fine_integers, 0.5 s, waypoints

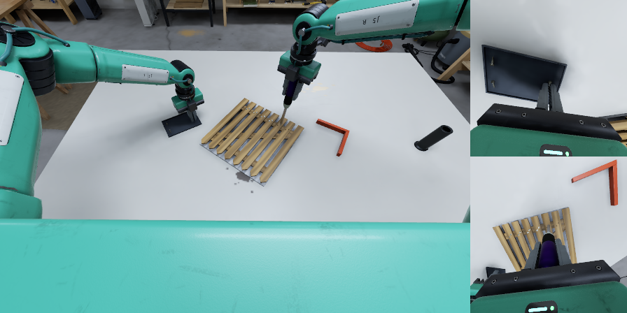R 636 -183 182, 0 -1 -100, -64 -77 0, 29. L 679 187 15, 0 0 -100, 54 -84 0, 4. Base. Camera 125 0 610, 52 0 -86, 1 -100 0
63598,-18305,18196,29477,-10730,41,2919,67890,18658,1499,30148,8823,-18,371,0,0,0

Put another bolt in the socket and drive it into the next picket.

63598,-18305,17796,29472,-10724,114,0,67890,18658,1499,30118,8881,12,0,-3,12,12
